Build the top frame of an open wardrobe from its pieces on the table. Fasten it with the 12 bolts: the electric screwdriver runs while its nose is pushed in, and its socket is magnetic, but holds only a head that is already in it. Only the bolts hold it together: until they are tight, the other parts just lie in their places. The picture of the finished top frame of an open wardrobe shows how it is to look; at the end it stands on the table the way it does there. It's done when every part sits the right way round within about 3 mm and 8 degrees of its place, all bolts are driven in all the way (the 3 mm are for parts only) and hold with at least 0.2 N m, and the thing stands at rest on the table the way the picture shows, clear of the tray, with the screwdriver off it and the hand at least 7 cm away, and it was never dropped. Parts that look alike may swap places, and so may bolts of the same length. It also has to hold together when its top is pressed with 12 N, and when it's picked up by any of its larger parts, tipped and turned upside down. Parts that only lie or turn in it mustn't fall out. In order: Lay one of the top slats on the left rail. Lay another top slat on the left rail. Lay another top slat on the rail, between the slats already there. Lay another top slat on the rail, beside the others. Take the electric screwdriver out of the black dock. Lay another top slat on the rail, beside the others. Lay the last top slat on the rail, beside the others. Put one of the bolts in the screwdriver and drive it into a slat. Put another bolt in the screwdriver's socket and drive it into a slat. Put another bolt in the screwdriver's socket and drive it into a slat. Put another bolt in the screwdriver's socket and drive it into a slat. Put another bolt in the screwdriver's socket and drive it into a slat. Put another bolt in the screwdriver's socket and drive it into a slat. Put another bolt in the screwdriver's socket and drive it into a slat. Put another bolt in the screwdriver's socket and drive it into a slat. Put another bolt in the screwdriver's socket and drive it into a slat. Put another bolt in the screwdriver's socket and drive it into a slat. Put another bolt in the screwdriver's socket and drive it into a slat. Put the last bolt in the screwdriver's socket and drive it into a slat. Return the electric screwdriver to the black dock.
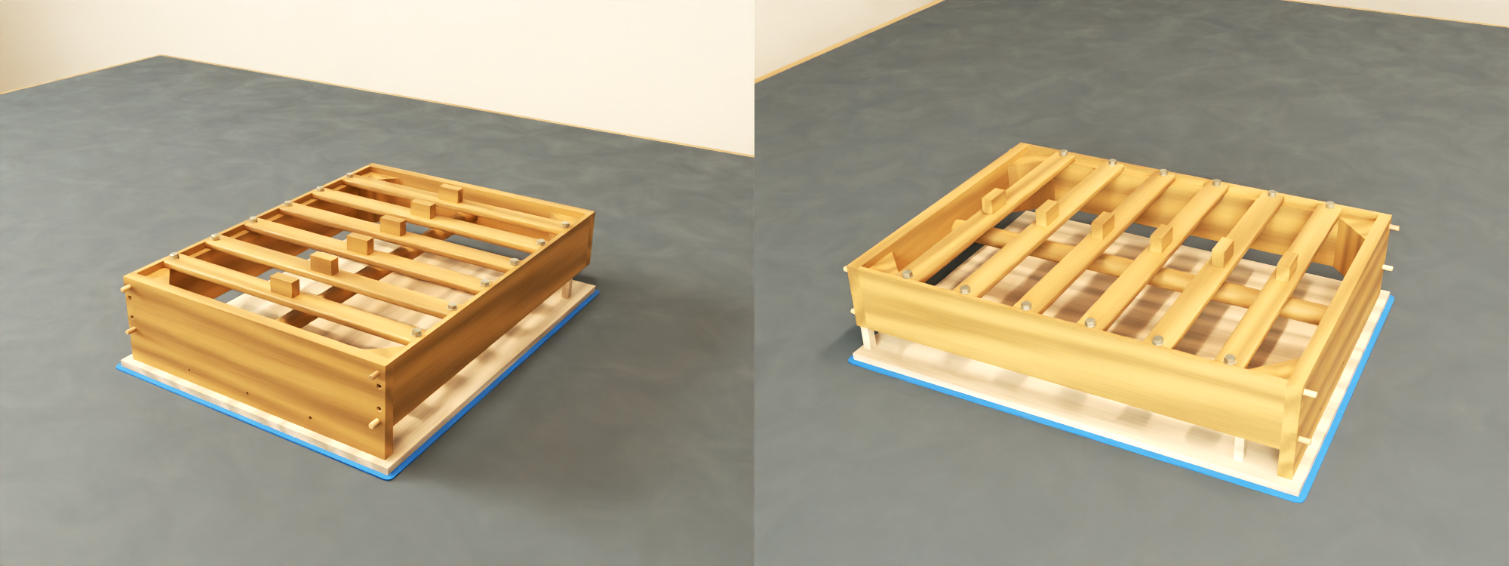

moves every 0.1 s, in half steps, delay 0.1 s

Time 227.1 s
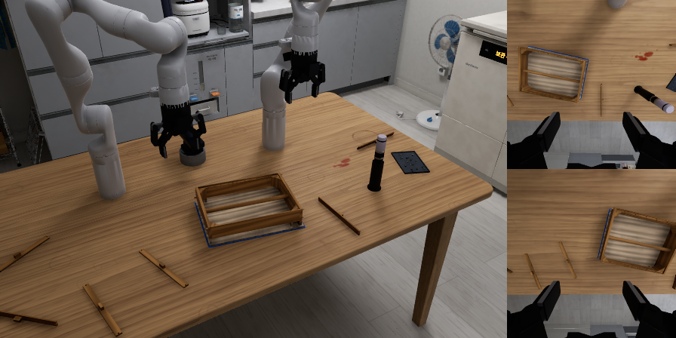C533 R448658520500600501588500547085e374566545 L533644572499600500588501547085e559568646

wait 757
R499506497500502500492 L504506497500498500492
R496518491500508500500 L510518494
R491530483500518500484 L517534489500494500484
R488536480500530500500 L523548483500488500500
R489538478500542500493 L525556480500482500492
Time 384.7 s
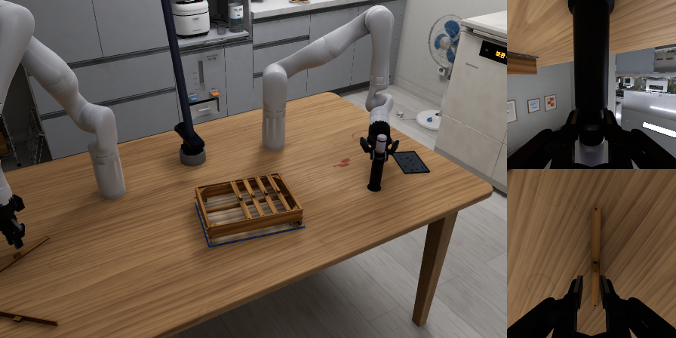C533 R324721501501600500415501553026e348574533 L602703582480517404598500480031e608611663

R496514500
hold
hold
hold
R500500500
hold
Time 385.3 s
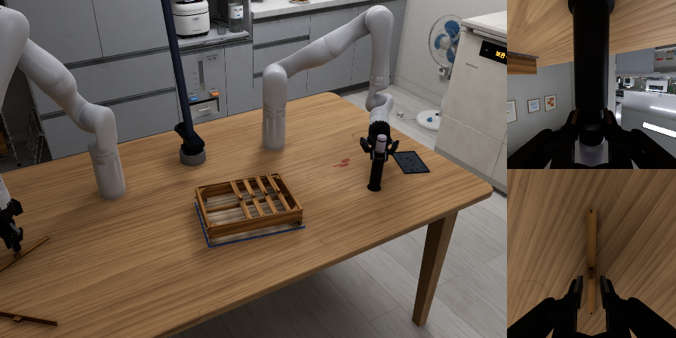C533 R323723501500600500415500553026e347575532 L602703582480517404598500480031e608611663

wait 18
R500510500
R499522502
R501530503
R502526501
R502520501
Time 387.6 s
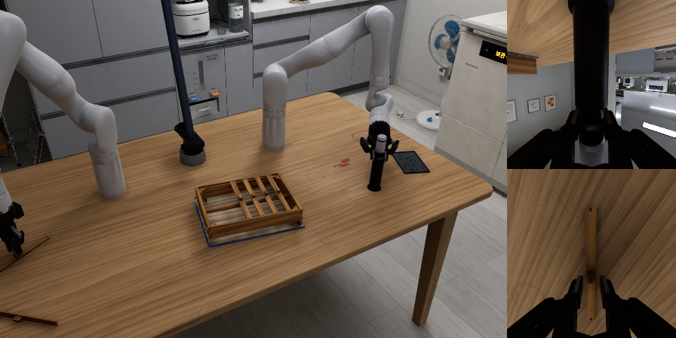C533 R323728501500600500415500553026e345578528 L602703582480517404598500480031e608611663

R499514502
R500508500
R500502500
hold
R500500500500500500474
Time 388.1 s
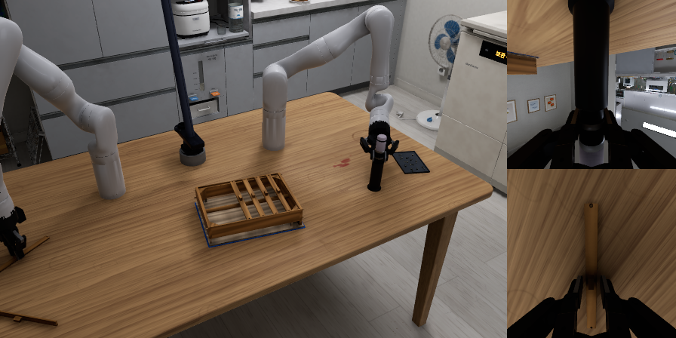C533 R323730501500600500415500553026e344579527 L602703582480517404598500480031e608611663

hold
hold
hold
hold
hold
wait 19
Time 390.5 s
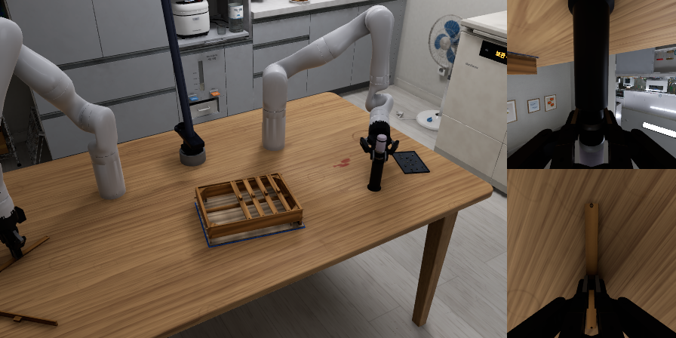C533 R323730501500600500415500553007e344579527 L602703582480517404598500480031e608611663

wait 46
R500490500
R500472500
R501446498
R507424499
R523412499500498500500
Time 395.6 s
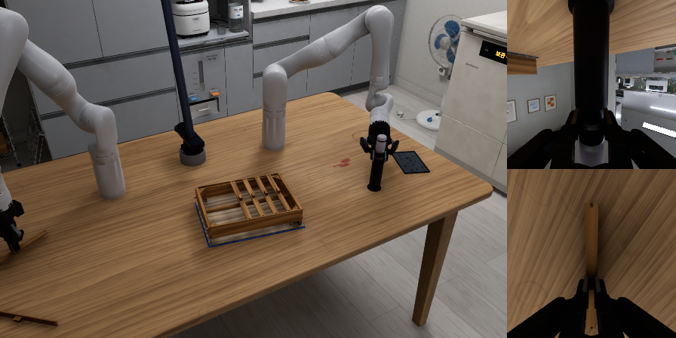C533 R324720501500600499415501553007e349573535 L602703582480517404598500480031e608611663

R547414498500496500500
R573430500502494501500
R594450500503494499500
R605470501503492499500
R609484501503488499500
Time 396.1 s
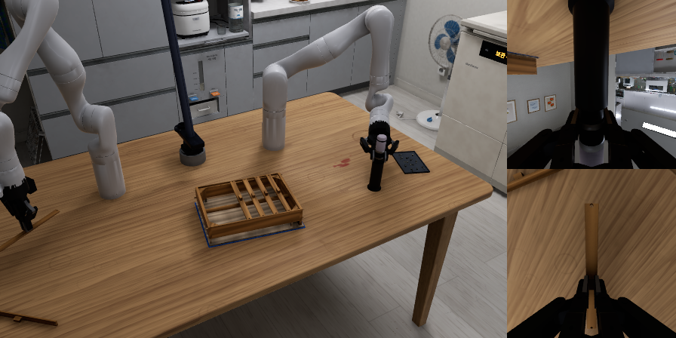C533 R343703501500600499413500549007e364564549 L602703582480517404598500480031e608611663

R611494502503486499500
R610500499501486498500
R609500501500484500500
R612500505501480498500
R611500511501478498500
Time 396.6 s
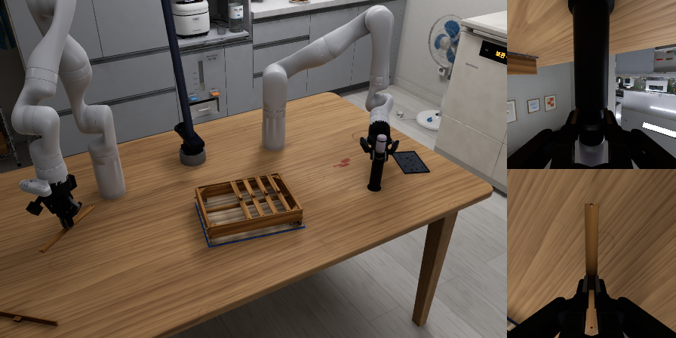C533 R373703502500600501407500536007e373563552 L602703582480517404598500480031e608611663

R609500515501478498500
R606500520501478498500
R604500523501476498500
R604500528503476499500
R603502532503476499500
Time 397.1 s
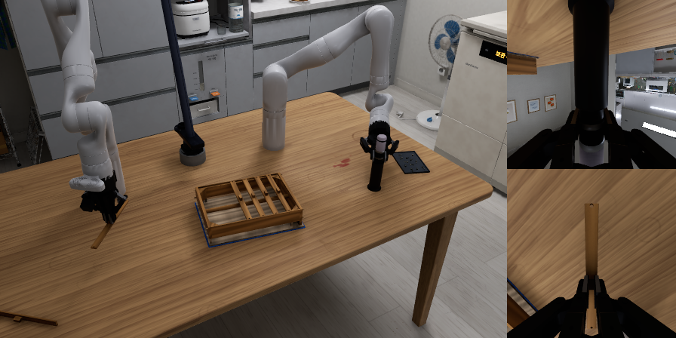C533 R401703507500600502401500515007e381563553 L602703582480517404598500480031e608611663

R603502537501476498500
R603500541501476498500
R603498546503476499500
R598500550502476501500
R598500550500478500500
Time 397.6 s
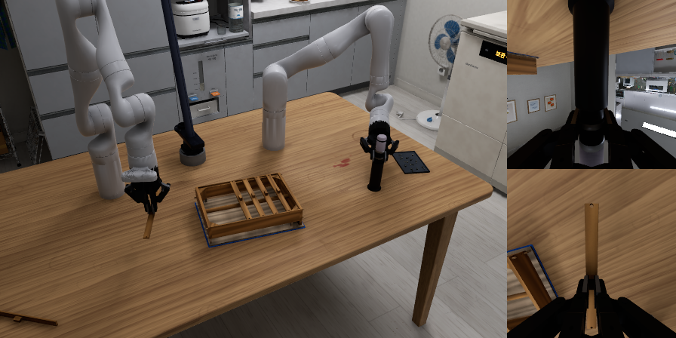C533 R428703519500600504400500493007e391565553 L602703582480517404598500480031e608611663

R597500552501482498500
R596498549503484499500
R595502551503484499500
R596502549501486498500
R595502551500488500500e553520495
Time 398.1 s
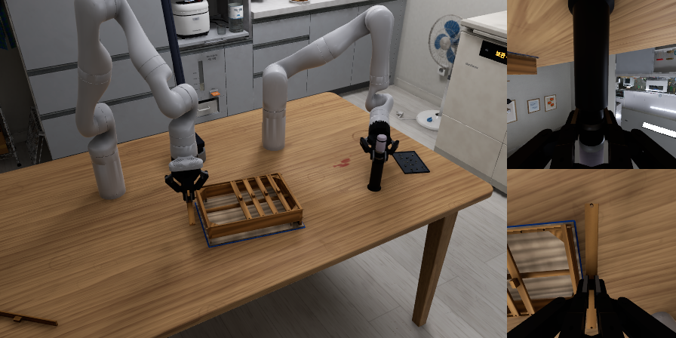C533 R453703532499600505402500478007e404568553 L602703582480517404598500480031e608611663

R594504550500492500500
R588512547500492500500
R573518538
R552522526501496498500
R531524515
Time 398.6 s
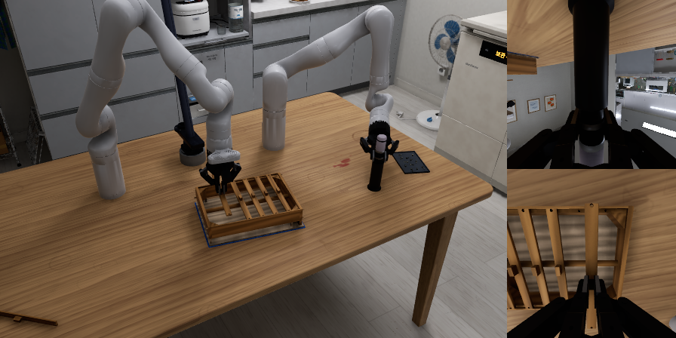C533 R474706543498600505404500472007e418574553 L602703582480517404598500480031e608611663

R515524506
R506520501
R501514498
R498508499
hold
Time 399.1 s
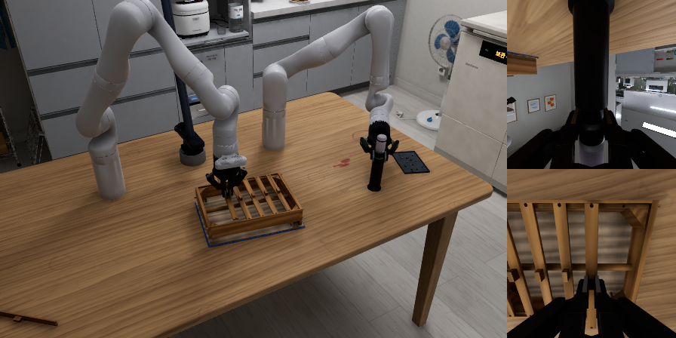C533 R476711544499600505404501472007e422576552 L602703582480517404598500480031e608611663

R500500500
hold
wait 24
R500500500499500502500
R500500500500500504500
R502502501499500506500
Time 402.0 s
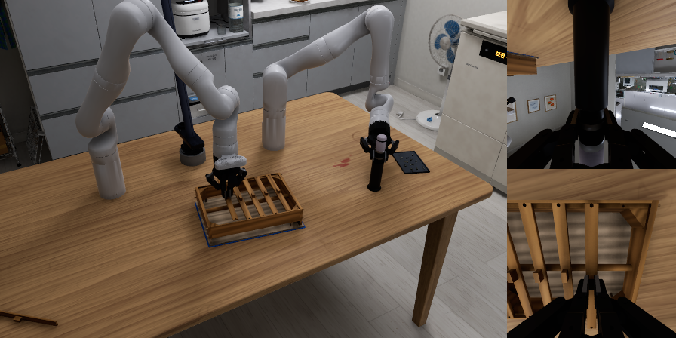C533 R476711544498600505404499472007e422577552 L602703582480517404598500480031e608611663

R500506500
R500508500
R500510500
R501506498
R500504496
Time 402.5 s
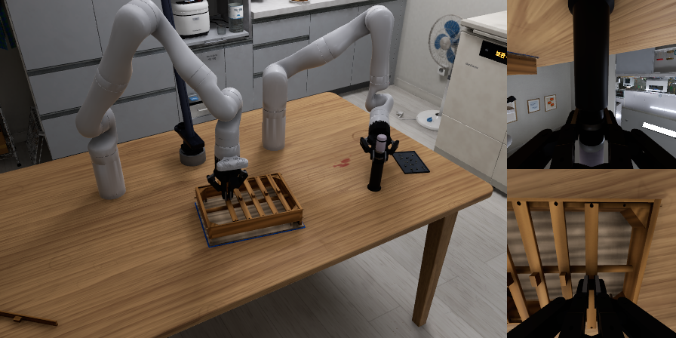C533 R476713544496600504404497472007e424578552 L602703582480517404598500480031e608611663

R500502496498500499500
R501504498497500498500
R500504500495500497500
R500506500495500497500
R500504500494500499500
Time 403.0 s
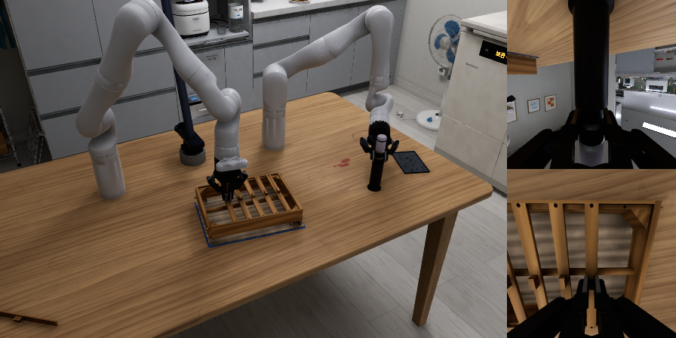C533 R476714544498600501404498472007e425577554 L602703582480517404598500480031e608611663

R500504500
hold
hold
hold
hold
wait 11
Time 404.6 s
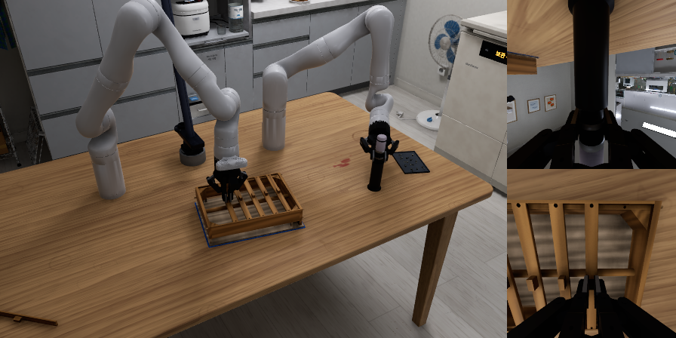C533 R476714544498600499404498472007e425577555 L602703582480517404598500480031e608611663

hold
hold
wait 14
R500502500500500500515
hold
hold
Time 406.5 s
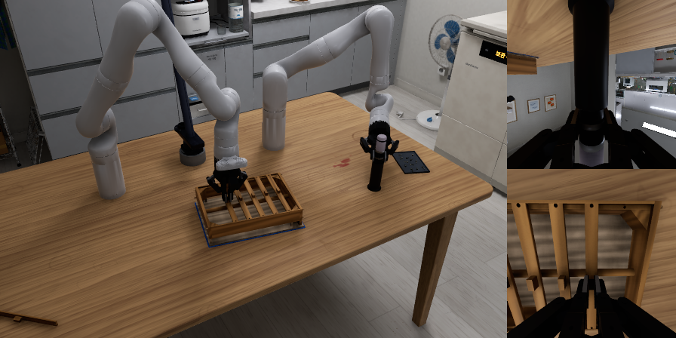C533 R476714544498600499404498472021e425577555 L602703582480517404598500480031e608611663

hold
R501498503
R499484502
R498468499
R486456488500500500505
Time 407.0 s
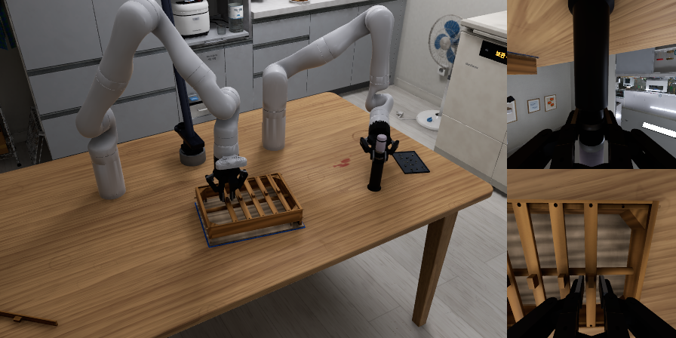C533 R476712544498600499404498472022e424577556 L602703582480517404598500480031e608611663

R466456474502500501503
R443464455500502500500
R424480439500504500504
R413496434500506500500
R412502433502506501500
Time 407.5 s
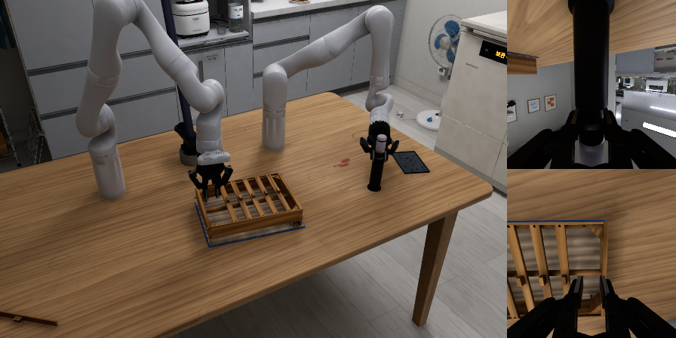C533 R460704531498600499403498474027e409570554 L602703582480517404598500480031e608611663

R412506433500506500500
R412506428500508500500
R413508431501510498500
R412508428501512498500
R411510430500512500500
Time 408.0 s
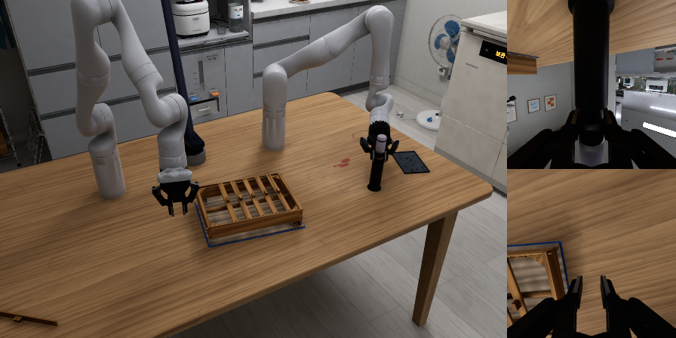C533 R437706513499600500402499482027e398568548 L602703582480517404598500480031e608611663

R414508429500514500500
R413508434500516500500
R413508431500516500507
R412508428500516500500
R414508429500516500500
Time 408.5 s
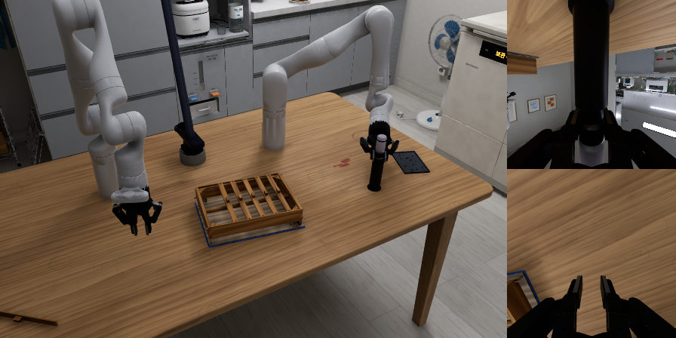C533 R414708494499600500400499495029e389569540 L602703582480517404598500480031e608611663

R414508432498516499500
R412508433500516500500
R413508431500514500500e457518458
R412510433500514500500
R413510431498512499500
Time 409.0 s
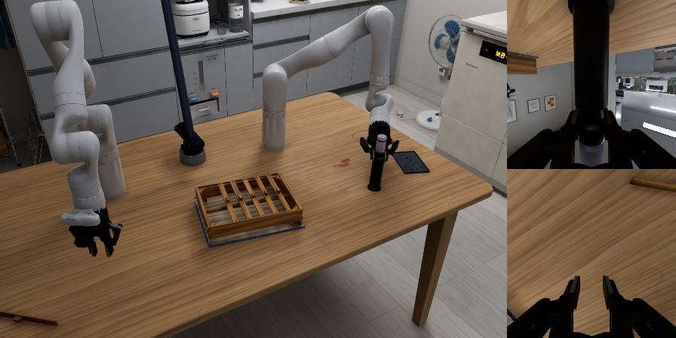C533 R390710476500600500400500509034e379574529 L602703582480517404598500480031e608611663

R414508429498512499500
R412508428500512500500
R411508430500510500500
R412508433500508500500
R414510432500506500500
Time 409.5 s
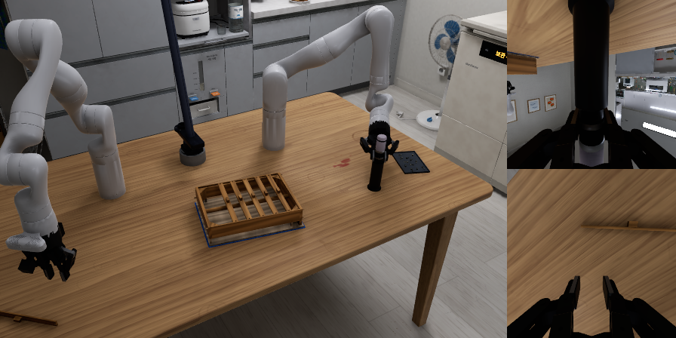C533 R367712457500600500402500519034e368581517 L602703582480517404598500480031e608611663

R416516433500504500500
R417526435498504499500
R432532449
R455536466
R480530482499500502500
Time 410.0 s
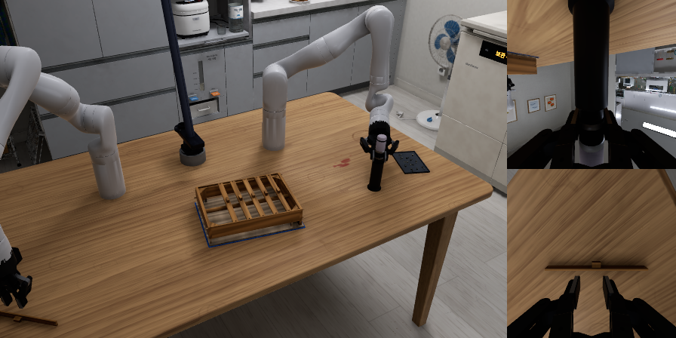C533 R349719443501600500402501521034e358593506 L602703582480517404598500480031e608611663

R490522492499502502500
R499510497
hold
hold
hold
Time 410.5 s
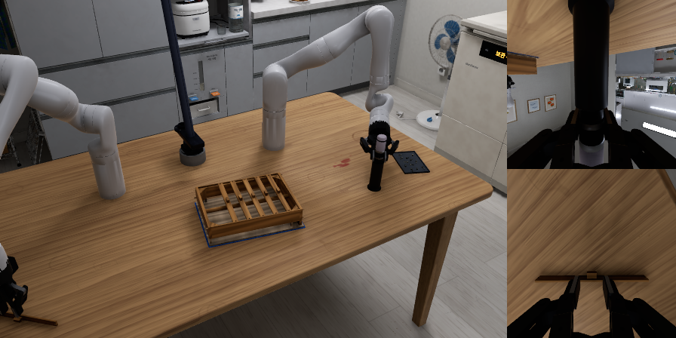C533 R347722442500600500402500522034e357595504 L602703582480517404598500480031e608611663

R500500500
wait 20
R500502500
R500512500
R500524500500498500500
R500530500
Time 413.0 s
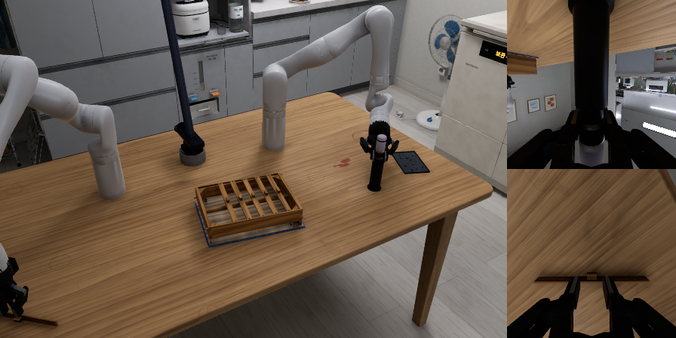C533 R347723442500600500402500522034e357595504 L602703582480517404598500480031e608611663

R499526497
R498518499
R500512500
R500506504
R502502508
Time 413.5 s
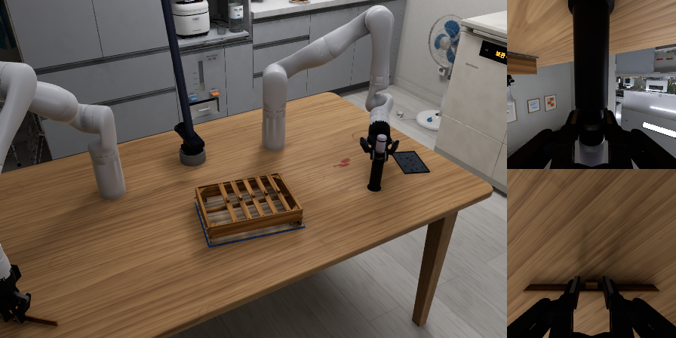C533 R347729442500600500402500521034e357598502 L602703582480517404598500480031e608611663

R501500510
R502498508
R501500510
R502498508
R500490504
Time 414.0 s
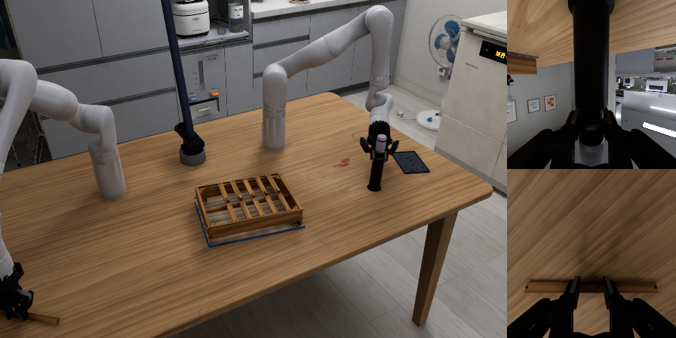C533 R348729444500600500402500521034e357597503 L602703582480517404598500480031e608611663

R501482503
R500476500
R500476500
R500482500
R500488500
